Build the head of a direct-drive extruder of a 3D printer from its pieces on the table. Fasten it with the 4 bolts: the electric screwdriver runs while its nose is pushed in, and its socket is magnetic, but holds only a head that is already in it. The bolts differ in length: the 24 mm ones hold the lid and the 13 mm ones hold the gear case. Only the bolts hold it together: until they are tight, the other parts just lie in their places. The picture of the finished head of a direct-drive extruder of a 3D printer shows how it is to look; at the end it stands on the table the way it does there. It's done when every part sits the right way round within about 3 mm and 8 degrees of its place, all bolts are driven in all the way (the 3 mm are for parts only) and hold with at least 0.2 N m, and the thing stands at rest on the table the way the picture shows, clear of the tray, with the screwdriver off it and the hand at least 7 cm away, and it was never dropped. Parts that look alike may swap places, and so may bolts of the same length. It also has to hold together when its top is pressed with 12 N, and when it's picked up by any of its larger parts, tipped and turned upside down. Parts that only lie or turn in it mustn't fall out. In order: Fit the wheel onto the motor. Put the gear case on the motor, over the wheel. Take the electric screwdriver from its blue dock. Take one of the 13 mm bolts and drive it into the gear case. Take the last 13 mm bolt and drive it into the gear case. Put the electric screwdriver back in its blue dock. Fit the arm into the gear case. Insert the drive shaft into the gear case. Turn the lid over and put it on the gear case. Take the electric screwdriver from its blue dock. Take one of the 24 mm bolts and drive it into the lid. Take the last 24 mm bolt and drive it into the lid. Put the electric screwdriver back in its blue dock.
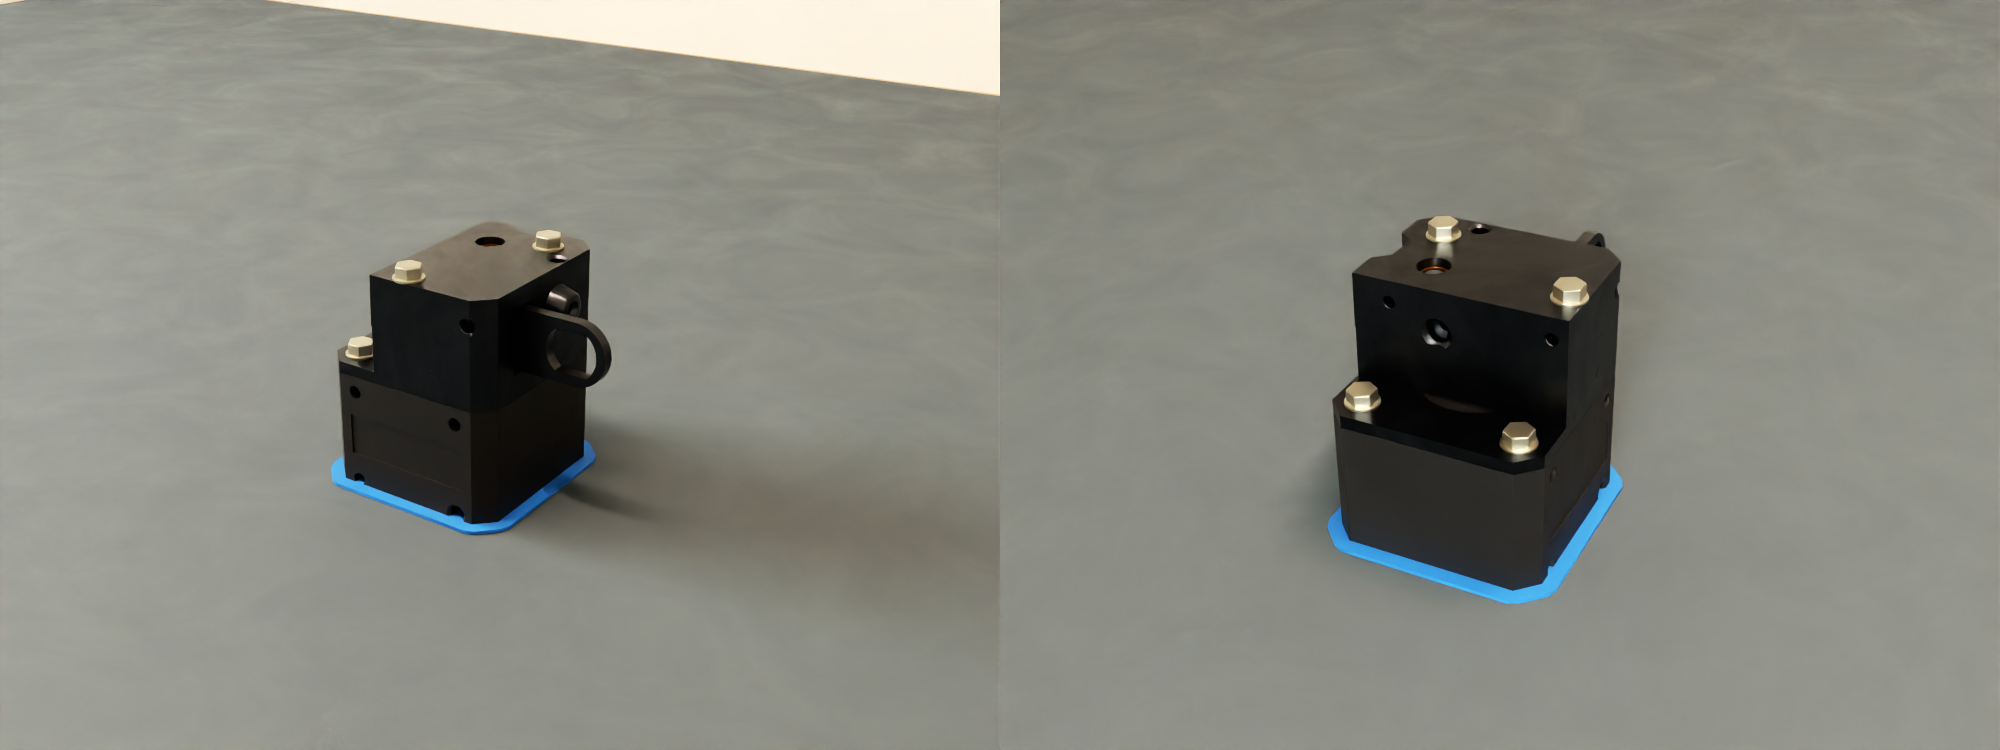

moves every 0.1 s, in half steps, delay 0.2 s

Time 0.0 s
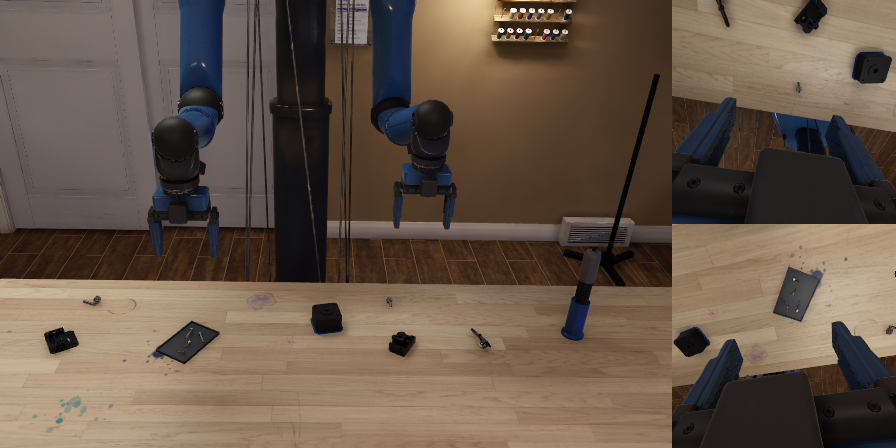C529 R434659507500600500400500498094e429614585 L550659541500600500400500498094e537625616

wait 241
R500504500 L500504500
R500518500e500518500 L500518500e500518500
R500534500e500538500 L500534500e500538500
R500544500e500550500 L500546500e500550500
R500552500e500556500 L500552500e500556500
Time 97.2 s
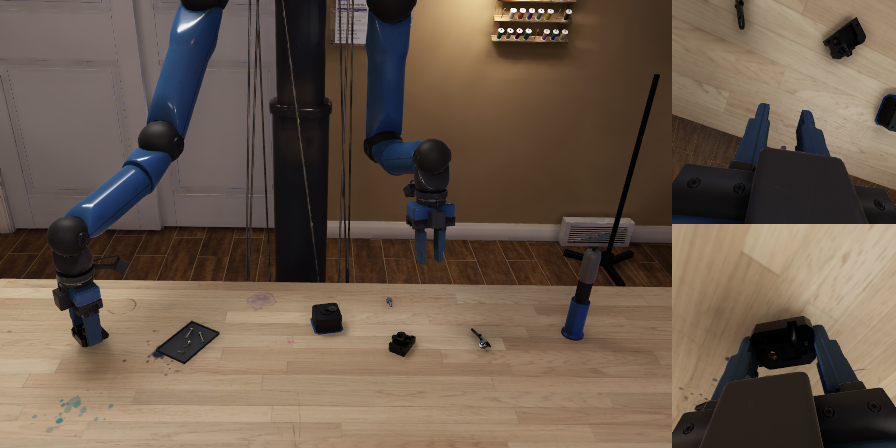C529 R379709508500600498431501572057e406632581 L557684546505598479403500477030e534650631

R596490516489480504500
R598494514490478502500
R598496514494478501500
R596498514496478501500
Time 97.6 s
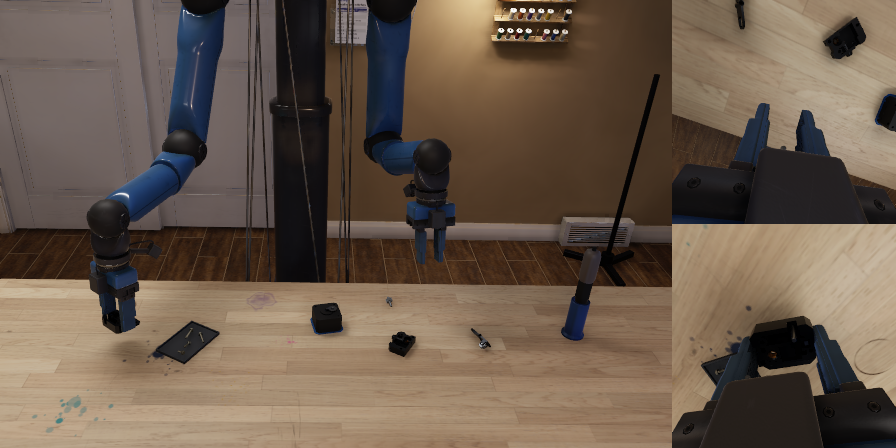C529 R397705511498599489422505562057e416641593 L557684546505598479403500477030e534650631

R598498515498478498500
R600498517498478498500
R598498517498476500500
R598496515500474500500
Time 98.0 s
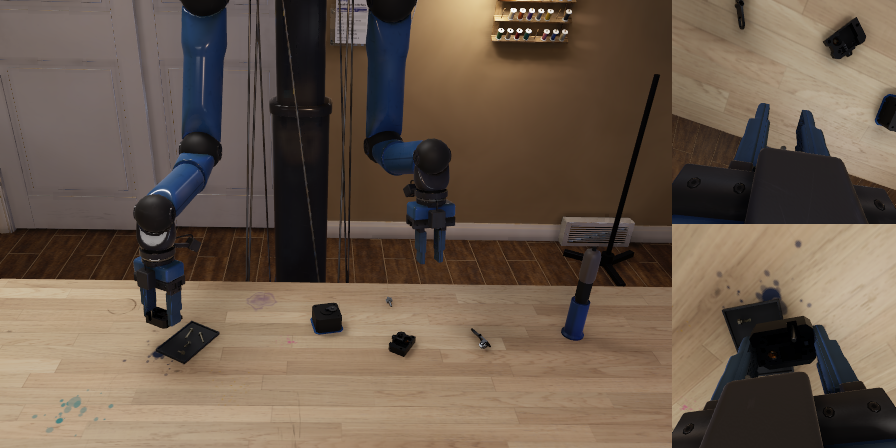C529 R418704514500599486412506548057e423645601 L557684546505598479403500477030e534650631

R598494514500476498500
R596494516502476498500
R596494518502474500500
R598492517502474500500
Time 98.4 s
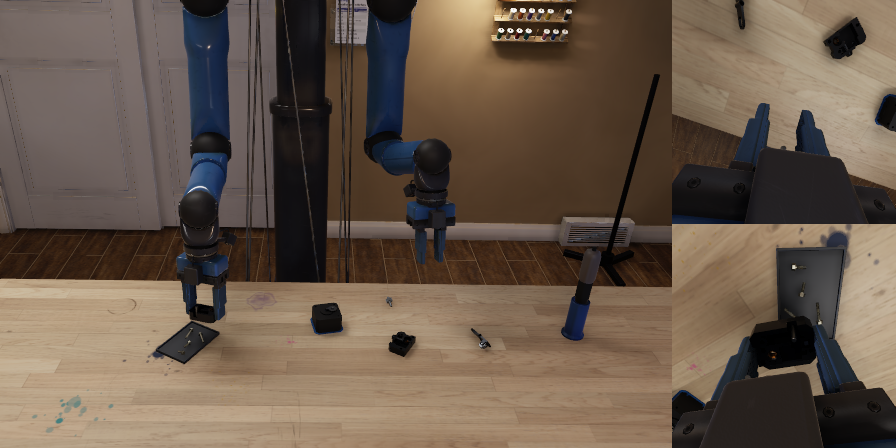C529 R440703518502599486405506531057e428647606 L557684546505598479403500477030e534650631

R596494518502476500500
R596496518504476499500
R597496520504476499500
R597494520504476501500
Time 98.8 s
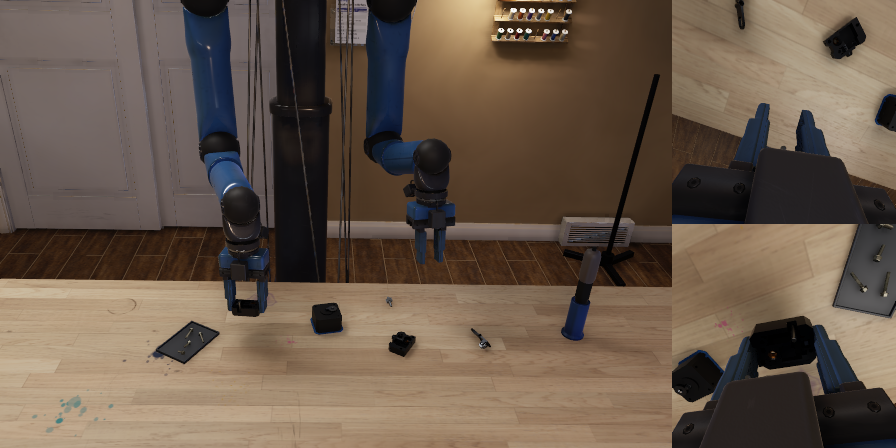C529 R462702523504599488401505512057e434646606 L557684546505598479403500477030e534650631

R595494520506476501500
R594494518507476503500
R593494520509478505500
R589498521509480505500
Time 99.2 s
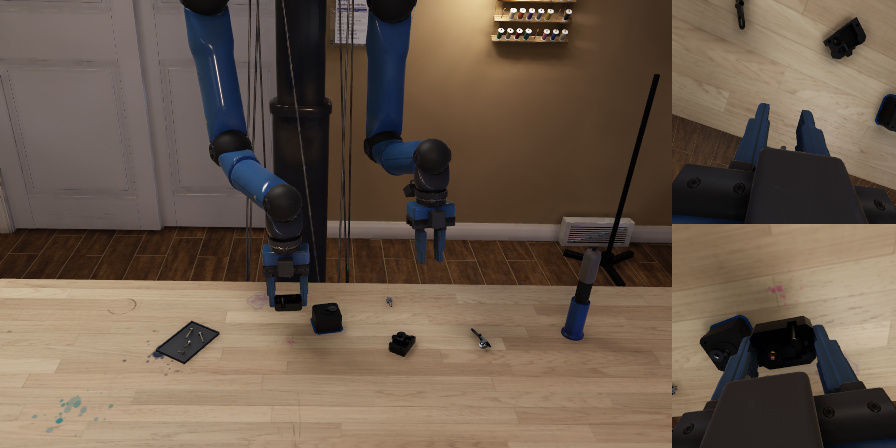C529 R483701527504600493400504493057e441644602 L557684546505598479403500477030e534650631

R576504517509482503500
R555512513507488503500
R527522505502494502500
R506524501
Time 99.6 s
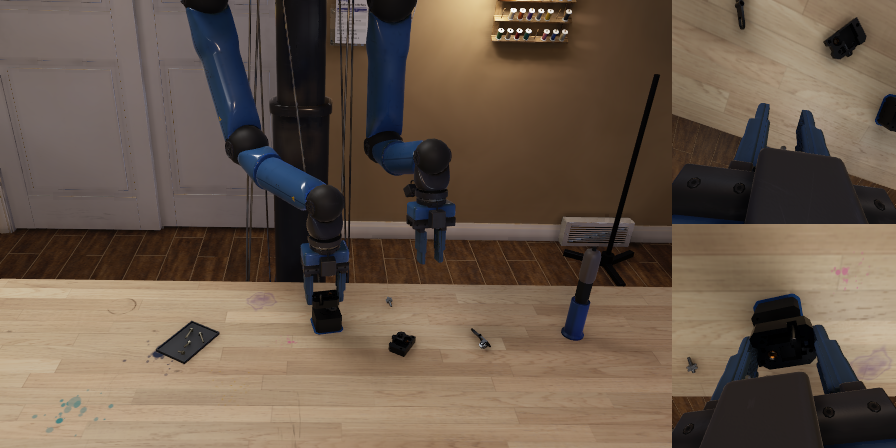C529 R501702531501600500402501479057e452639596 L557684546505598479403500477030e534650631

R498512500
R498502500
hold
hold
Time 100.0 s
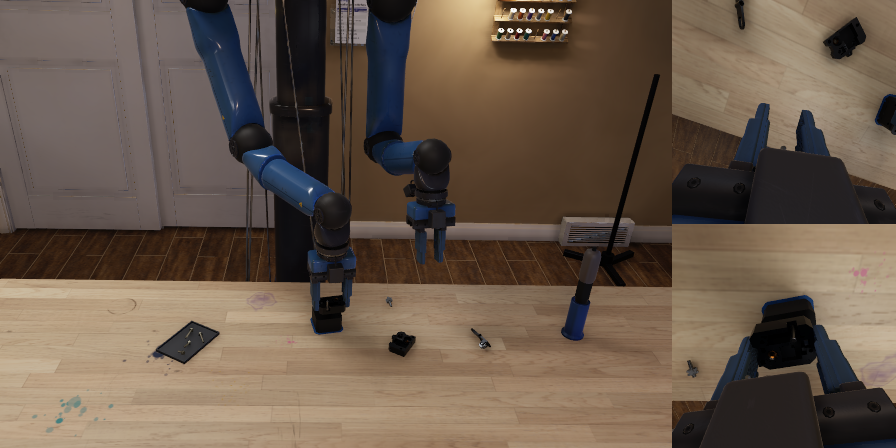C529 R503706532501600500403501477057e454637594 L557684546505598479403500477030e534650631

hold
hold
hold
hold
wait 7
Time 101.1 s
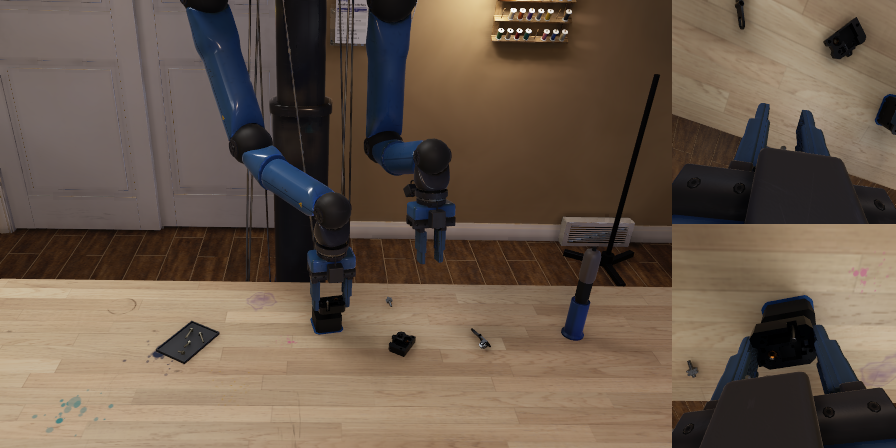C529 R503706532501600500403501478057e454638595 L557684546505598479403500477030e534650631

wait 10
R500502500
R500506500
R500508500
R500506500
R500504500
R498502498
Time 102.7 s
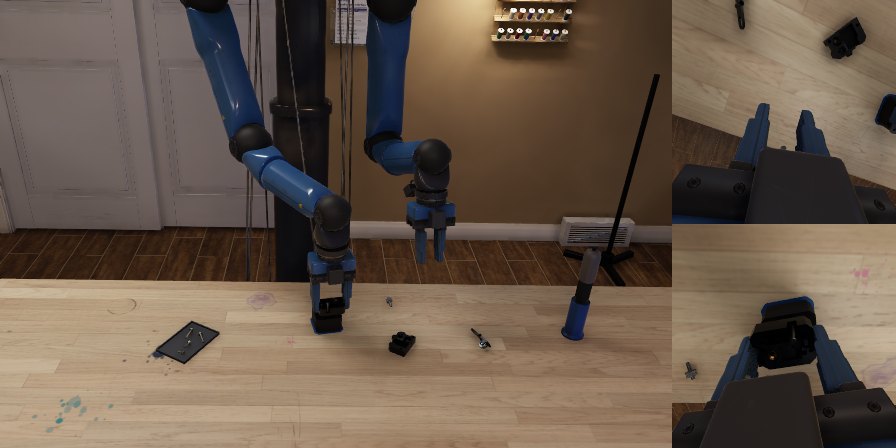C529 R503707532501600500403501478057e454637594 L557684546505598479403500477030e534650631

R496502499
R494500499
R494500501
R494498501
